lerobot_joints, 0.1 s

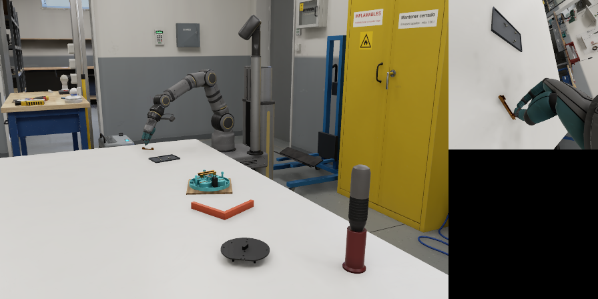R joints -11 16 11 98 3 29 -39, 533 185 33, 20 -23 -95, 64 77 -5, 0, tips 13 33 103, 14 46 104, 6 37 61. Torso joints 310. Base. Camera 951 2047 448, -39 -89 -23, -91 40 -1
{"j1.pos": -10.7, "j2.pos": 16.1, "j3.pos": 10.9, "j4.pos": 97.6, "j5.pos": 3.2, "j6.pos": 29.4, "j7.pos": -38.6, "grip.pos": 0, "thumb_x.pos": 13.0, "thumb_y.pos": 32.8, "thumb_z.pos": 102.8, "index_x.pos": 13.8, "index_y.pos": 46.0, "index_z.pos": 103.7, "middle_x.pos": 5.6, "middle_y.pos": 36.5, "middle_z.pos": 60.7, "t1.pos": 310.1, "forward.pos": 0.0, "left.pos": 0.0, "turn_left.pos": 0.0}

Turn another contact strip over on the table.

{"j1.pos": -23.4, "j2.pos": 12.4, "j3.pos": 3.4, "j4.pos": 105.3, "j5.pos": -14.6, "j6.pos": 22.1, "j7.pos": -18.5, "grip.pos": 5, "thumb_x.pos": 12.4, "thumb_y.pos": 27.3, "thumb_z.pos": 104.1, "index_x.pos": 13.0, "index_y.pos": 51.4, "index_z.pos": 104.9, "middle_x.pos": 5.6, "middle_y.pos": 36.6, "middle_z.pos": 61.9, "t1.pos": 310.1, "forward.pos": 0.0, "left.pos": 0.0, "turn_left.pos": 0.0}
